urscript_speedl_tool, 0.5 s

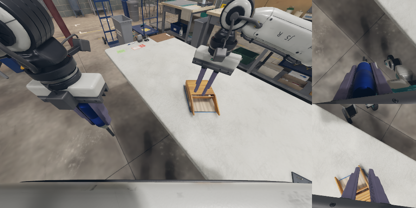R 193 320 325, 0 100 0, -82 0 58, 23. L -179 296 165, 1 100 0, 100 -1 -3, 37. Base. Head 0 52. Camera 599, 0 79 62, 100 0 0

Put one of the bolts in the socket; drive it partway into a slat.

speedl(in_tool([-0.014, -0.070, 0.001, 0.00, -0.01, 0.13]), a=5) # right
rq_move(208) # right
speedl(in_tool([0.025, 0.044, 0.002, 0.00, 0.00, 0.14]), a=5) # left
rq_move(255) # left
set_base([0.075, -0.007, -0.390])
set_head([0.00, 0.00])
